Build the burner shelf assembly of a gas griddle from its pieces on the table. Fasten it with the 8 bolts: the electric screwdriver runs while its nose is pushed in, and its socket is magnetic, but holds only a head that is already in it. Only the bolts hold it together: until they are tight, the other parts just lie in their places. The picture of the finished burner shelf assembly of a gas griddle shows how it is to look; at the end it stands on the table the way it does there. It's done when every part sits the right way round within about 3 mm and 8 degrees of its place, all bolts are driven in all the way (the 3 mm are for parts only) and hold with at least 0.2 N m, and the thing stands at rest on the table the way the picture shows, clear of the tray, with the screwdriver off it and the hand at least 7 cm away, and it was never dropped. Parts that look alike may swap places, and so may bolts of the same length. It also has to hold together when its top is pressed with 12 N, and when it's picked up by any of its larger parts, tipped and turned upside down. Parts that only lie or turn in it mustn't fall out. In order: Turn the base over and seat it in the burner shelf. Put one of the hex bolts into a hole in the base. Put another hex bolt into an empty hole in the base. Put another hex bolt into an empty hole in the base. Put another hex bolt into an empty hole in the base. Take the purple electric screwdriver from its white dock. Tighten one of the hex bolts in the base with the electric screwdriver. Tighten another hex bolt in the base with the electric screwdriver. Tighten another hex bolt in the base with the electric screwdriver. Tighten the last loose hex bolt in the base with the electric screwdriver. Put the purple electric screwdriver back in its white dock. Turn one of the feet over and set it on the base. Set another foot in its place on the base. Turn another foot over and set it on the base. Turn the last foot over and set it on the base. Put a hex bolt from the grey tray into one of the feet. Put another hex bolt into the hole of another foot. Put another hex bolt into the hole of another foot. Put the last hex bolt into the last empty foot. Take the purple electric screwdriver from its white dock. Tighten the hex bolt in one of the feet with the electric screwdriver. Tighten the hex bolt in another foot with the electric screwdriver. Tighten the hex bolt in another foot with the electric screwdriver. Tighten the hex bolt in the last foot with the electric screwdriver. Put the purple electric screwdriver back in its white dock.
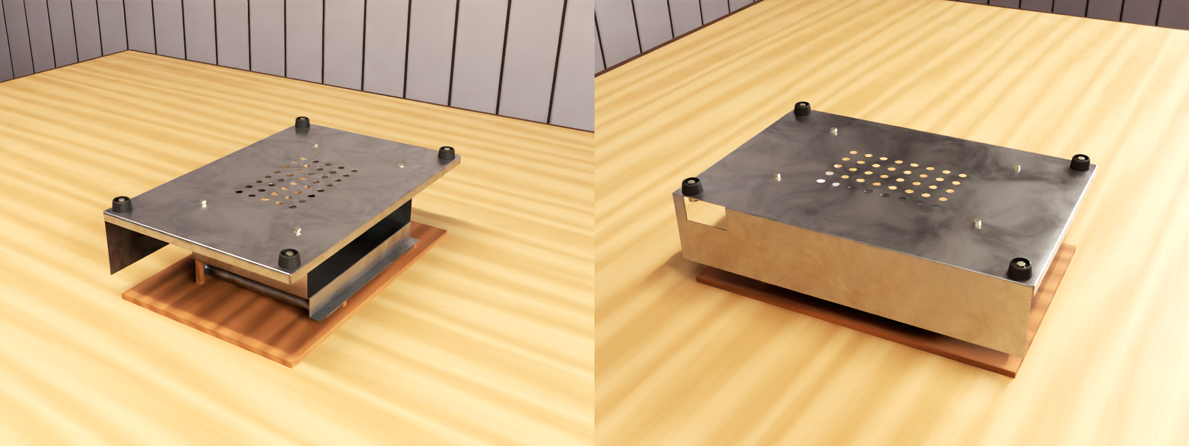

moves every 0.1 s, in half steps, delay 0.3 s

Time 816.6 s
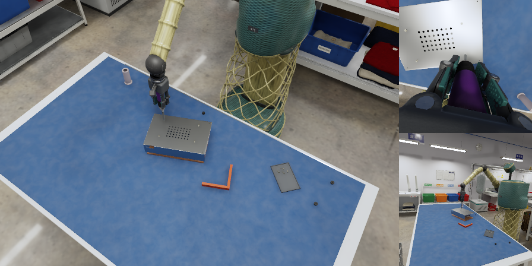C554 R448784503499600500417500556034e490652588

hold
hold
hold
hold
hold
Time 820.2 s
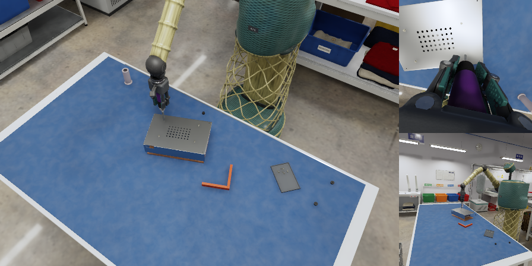C554 R448786503499600500417500556034e489653587

hold
hold
hold
R502506500
R502508500
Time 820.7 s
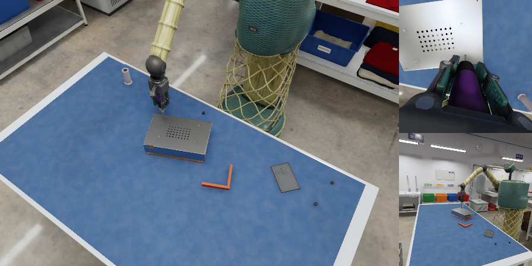C554 R448786503499600500417500556034e489653587

R500508500
hold
R500508500
hold
hold
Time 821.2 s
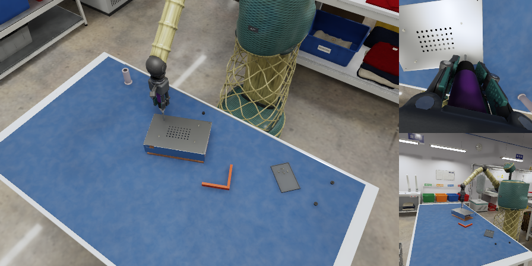C554 R448786503499600500417500555034e489653587

R500508500
hold
R500508500500500500500
hold
hold
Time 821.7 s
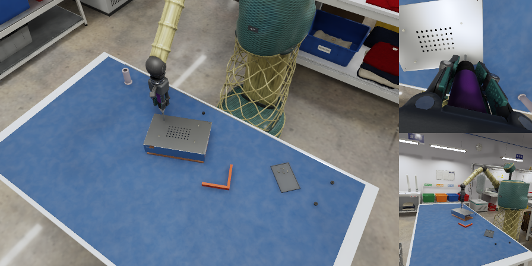C554 R448787503499600500417500556034e489653587

R500508500
hold
hold
hold
hold
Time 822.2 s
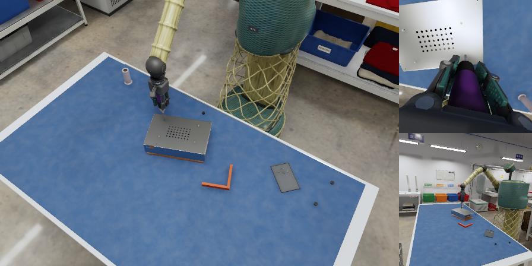C554 R448787503499600500417500555034e489653587

hold
hold
hold
hold
hold
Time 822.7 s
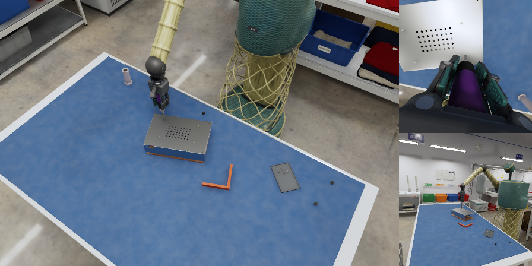C554 R448787503499600500417500555034e489653587

hold
hold
hold
hold
hold
